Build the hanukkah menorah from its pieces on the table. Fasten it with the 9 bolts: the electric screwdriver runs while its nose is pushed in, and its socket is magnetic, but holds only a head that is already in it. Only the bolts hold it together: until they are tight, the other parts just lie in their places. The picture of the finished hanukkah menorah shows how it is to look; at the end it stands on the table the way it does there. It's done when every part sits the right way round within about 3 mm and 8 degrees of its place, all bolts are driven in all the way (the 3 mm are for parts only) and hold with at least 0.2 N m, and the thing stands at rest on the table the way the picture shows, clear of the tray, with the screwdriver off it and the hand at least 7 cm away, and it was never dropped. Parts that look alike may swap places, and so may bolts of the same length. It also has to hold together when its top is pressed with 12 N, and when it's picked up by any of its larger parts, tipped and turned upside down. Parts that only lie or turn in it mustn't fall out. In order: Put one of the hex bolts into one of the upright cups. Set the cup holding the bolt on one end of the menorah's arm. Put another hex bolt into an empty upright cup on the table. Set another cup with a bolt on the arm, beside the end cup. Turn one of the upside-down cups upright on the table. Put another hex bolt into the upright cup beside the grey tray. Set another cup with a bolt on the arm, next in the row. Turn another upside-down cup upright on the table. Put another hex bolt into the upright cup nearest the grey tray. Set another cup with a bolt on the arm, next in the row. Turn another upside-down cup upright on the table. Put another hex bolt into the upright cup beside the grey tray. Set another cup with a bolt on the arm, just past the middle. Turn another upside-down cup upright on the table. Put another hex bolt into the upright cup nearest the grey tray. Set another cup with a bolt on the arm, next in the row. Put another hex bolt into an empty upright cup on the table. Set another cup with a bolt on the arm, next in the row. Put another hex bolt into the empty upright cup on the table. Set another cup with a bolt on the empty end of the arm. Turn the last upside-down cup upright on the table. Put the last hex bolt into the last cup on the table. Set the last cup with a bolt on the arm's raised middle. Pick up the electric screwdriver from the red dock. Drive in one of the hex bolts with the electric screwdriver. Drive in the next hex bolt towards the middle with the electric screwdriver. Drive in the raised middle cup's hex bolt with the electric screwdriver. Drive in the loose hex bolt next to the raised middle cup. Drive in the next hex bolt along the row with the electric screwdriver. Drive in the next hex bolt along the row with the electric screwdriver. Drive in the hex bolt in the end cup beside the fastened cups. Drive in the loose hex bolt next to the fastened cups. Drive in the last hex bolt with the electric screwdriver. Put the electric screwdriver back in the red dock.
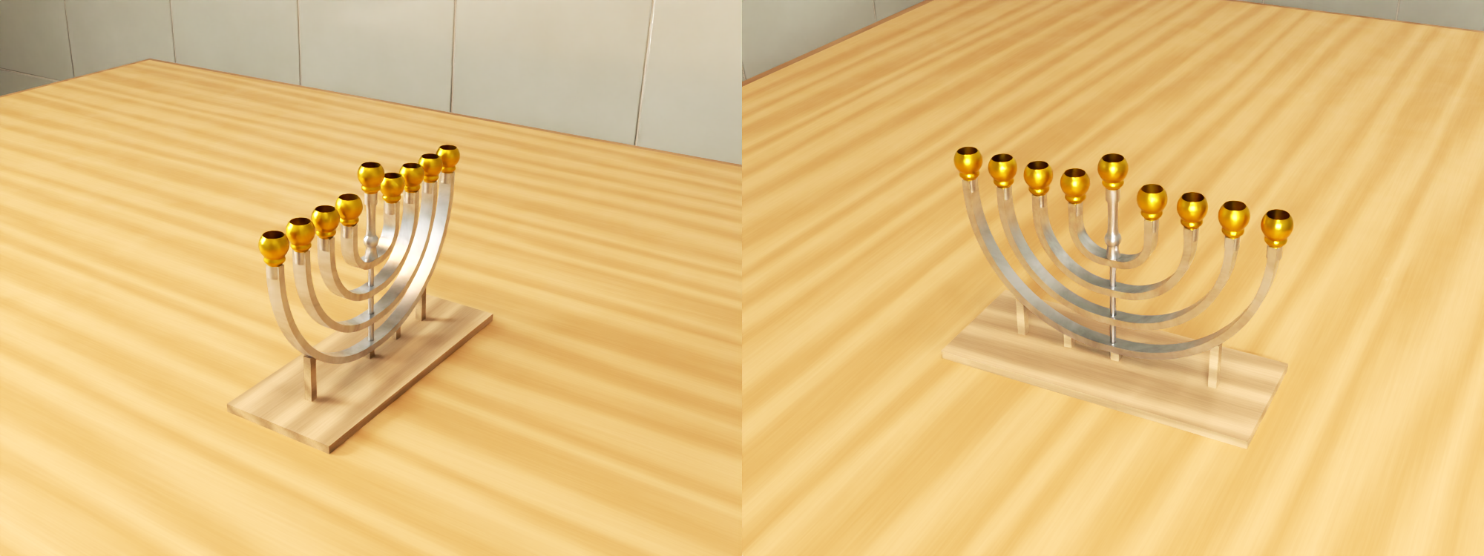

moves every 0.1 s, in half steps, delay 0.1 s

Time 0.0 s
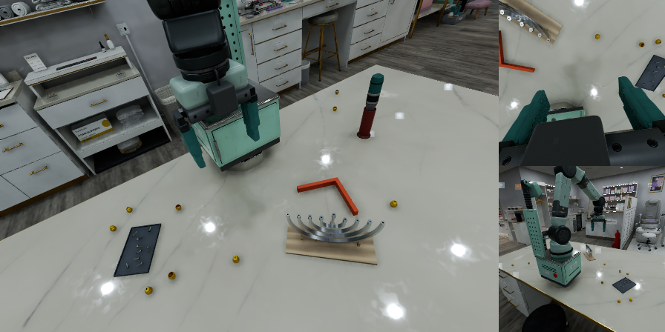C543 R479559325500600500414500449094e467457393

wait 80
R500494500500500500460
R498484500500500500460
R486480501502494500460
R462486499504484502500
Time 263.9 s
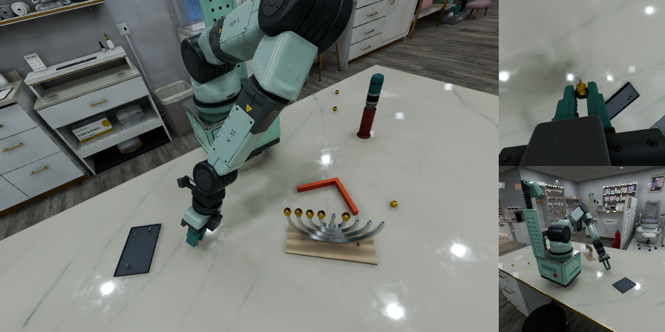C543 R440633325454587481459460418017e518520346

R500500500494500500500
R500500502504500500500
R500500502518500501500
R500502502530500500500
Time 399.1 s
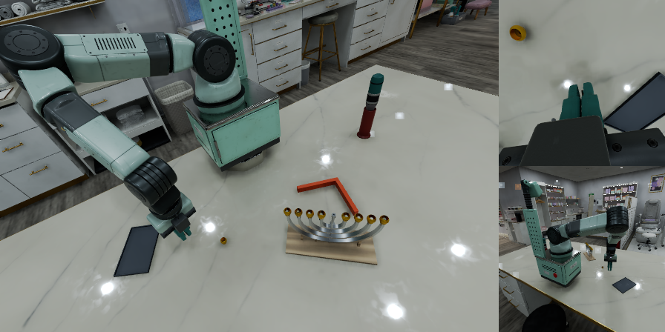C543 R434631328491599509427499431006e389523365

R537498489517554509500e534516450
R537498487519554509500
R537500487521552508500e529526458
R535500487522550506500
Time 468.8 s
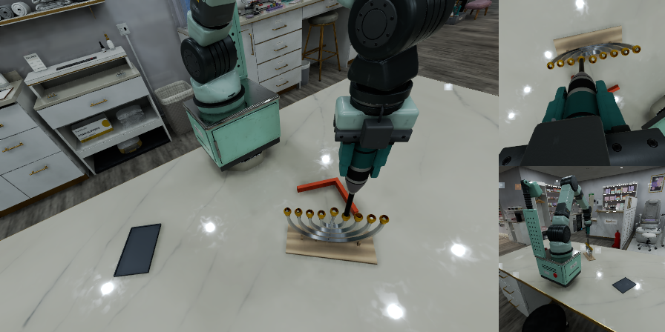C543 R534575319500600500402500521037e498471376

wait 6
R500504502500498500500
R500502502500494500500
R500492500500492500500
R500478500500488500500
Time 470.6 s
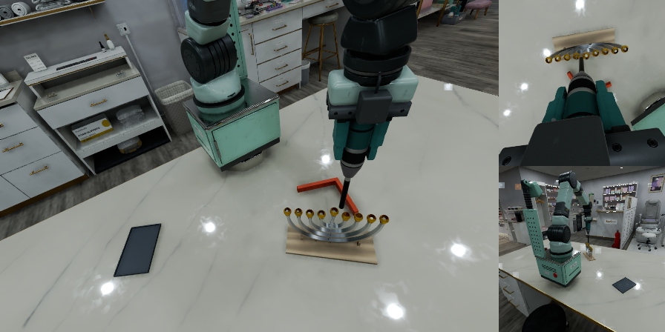C543 R530565320500600500402500518037e492466380

R494508502
hold
hold
hold
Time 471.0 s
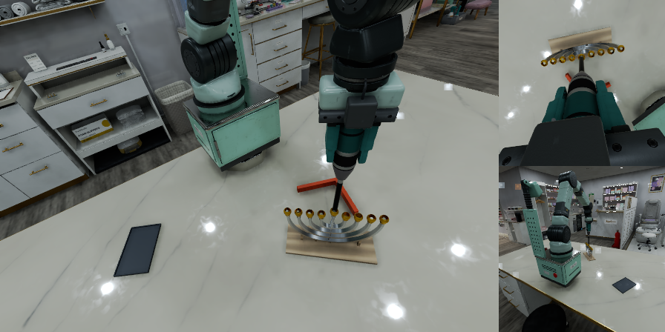C543 R528567320500600500402500521037e492466380

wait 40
R498500500
hold
R498502500
R500502500
R500504500
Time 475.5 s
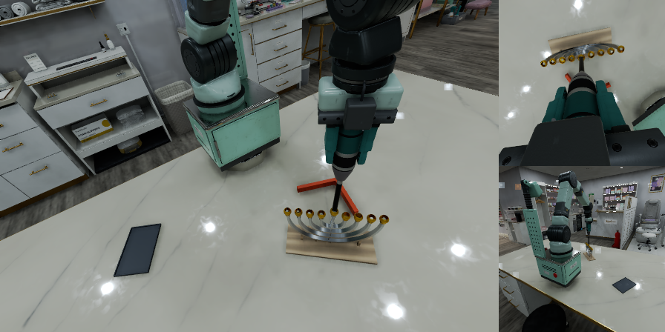C543 R528568320500600500402500521037e492466380

hold
R500500502
hold
R500498500
hold
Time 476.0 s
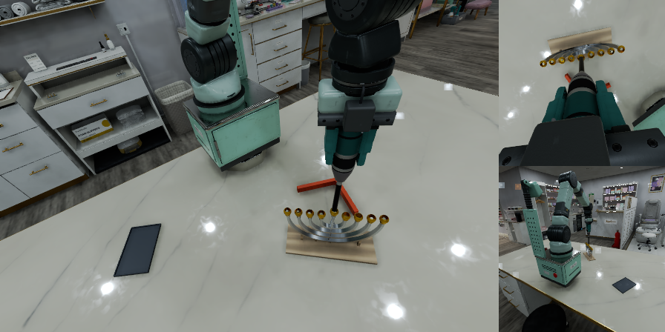C543 R528569320500600500402500521037e492466380

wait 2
R502498500
R504498500
R504498502
hold
R502498502
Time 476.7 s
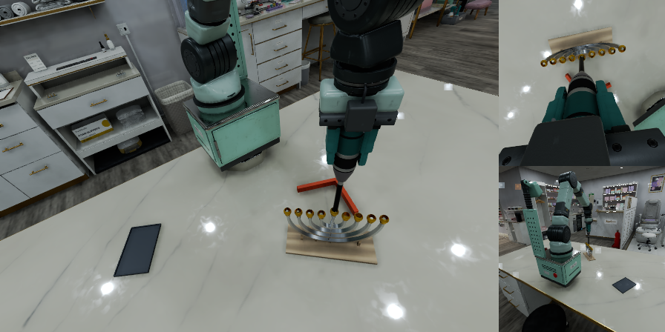C543 R528569320500600500402500521037e492467380

hold
R500498498
R496498496
R496500496
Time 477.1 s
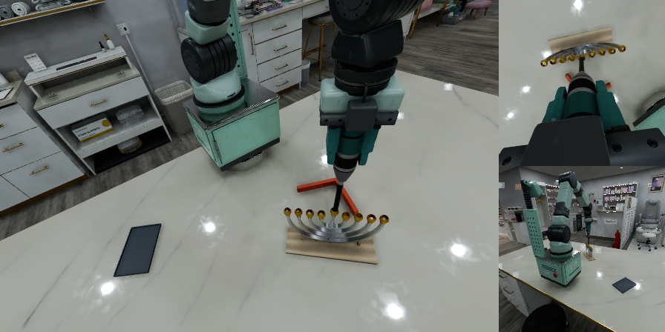C543 R528569320500600500402500521037e493467380

hold
R500502500
R500504500
hold
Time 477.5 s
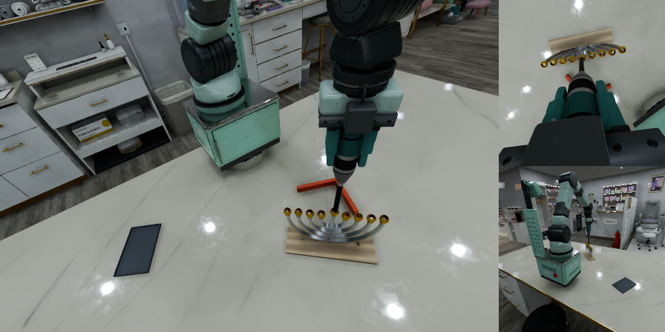C543 R528569320500600500402500521037e492467379

hold
R500502502
hold
R500504504
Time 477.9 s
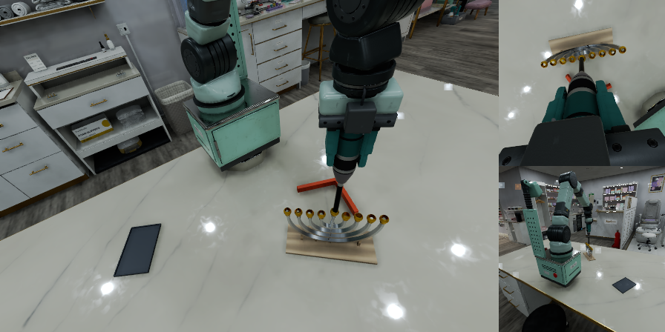C543 R528569320500600500402500521037e492467379

R500504502
R500504502
R500506500
hold
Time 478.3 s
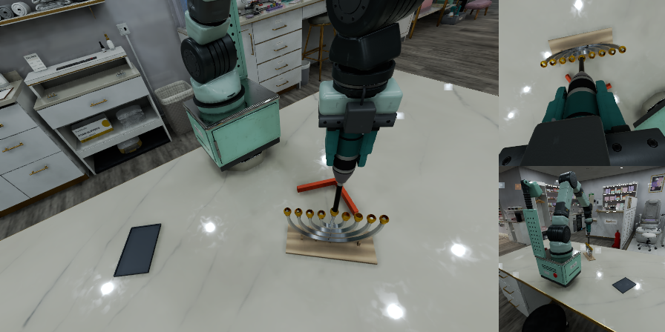C543 R528569320500600500402500521037e493467379

R498506500
R500506500
R500506500
hold
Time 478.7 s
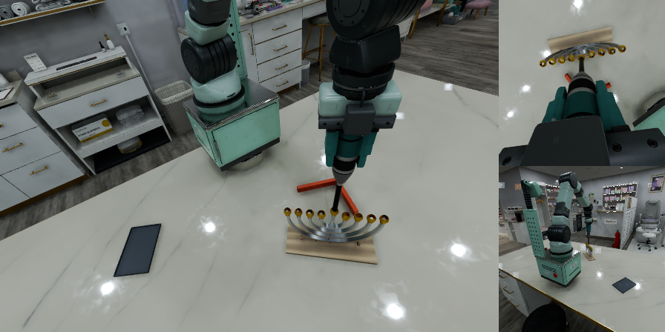C543 R528570320500600501402500521037e493467379

hold
hold
hold
hold
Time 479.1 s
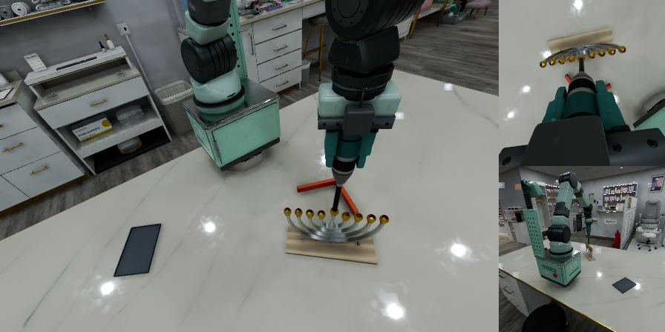C543 R528570320500600500402500521037e493467379

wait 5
R500504500
hold
R500506500
hold
R500508500
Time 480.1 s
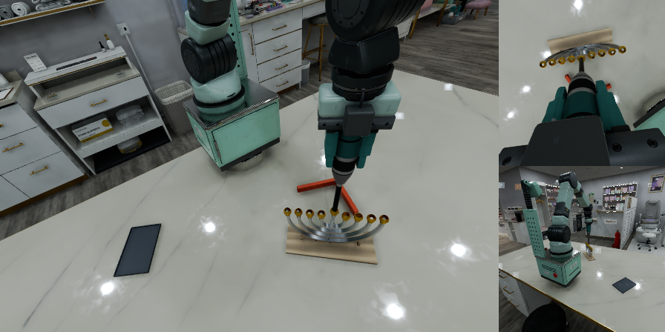C543 R528570320500600500402500521037e493467379

hold
hold
R500506500
hold
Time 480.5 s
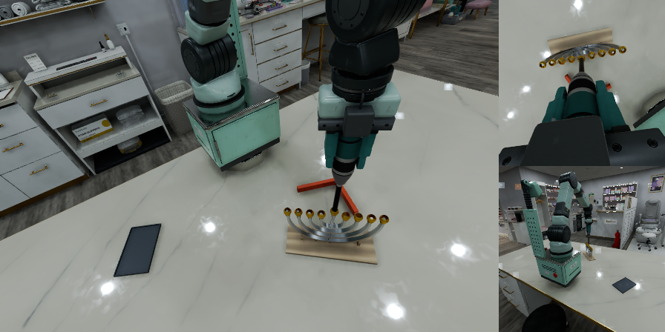C543 R528571320500600500402500521037e493467379

hold
R500506500
hold
hold
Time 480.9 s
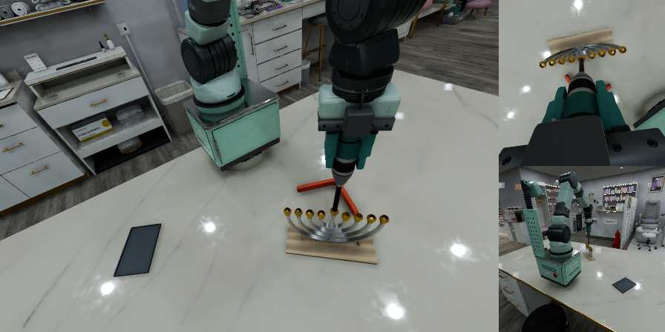C543 R528571320500600500402500521037e493467379

hold
hold
hold
hold
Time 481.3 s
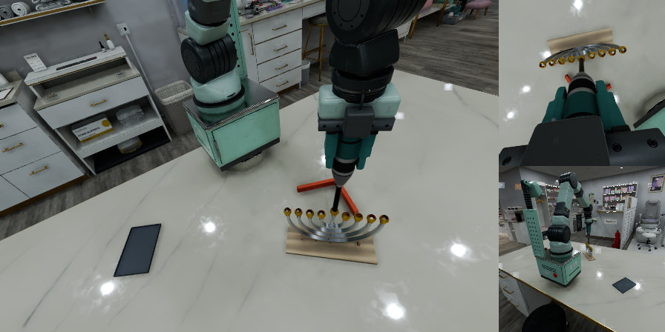C543 R528571320500600500402500521037e493467379

hold
hold
hold
hold
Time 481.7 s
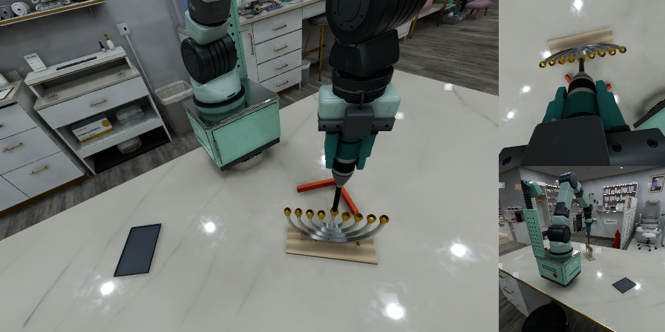C543 R528571320500600500402500521037e493467379

hold
R500506502
hold
hold
